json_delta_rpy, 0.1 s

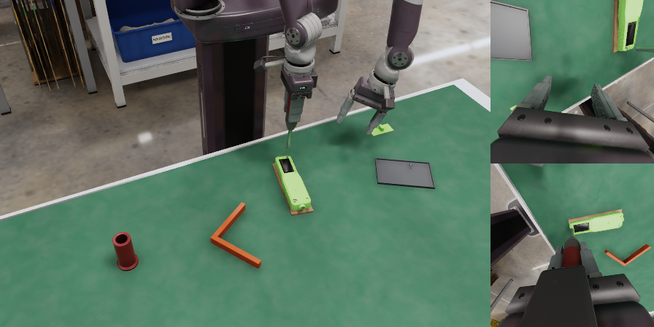R 370 -79 945, -2 -2 -100, 97 -23 -1, 32. L 393 111 861, -12 -30 -95, -57 -76 31, 76. Base. Camera 1167 -604 1682, -64 32 -69, 44 90 1

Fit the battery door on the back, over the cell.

{"right": {"grip": 0.24}, "left": {"position": {"x": -5.4, "y": 18.9, "z": -0.4}, "rotation": {"roll": 3.3, "pitch": 0.3, "yaw": 3.7}}}
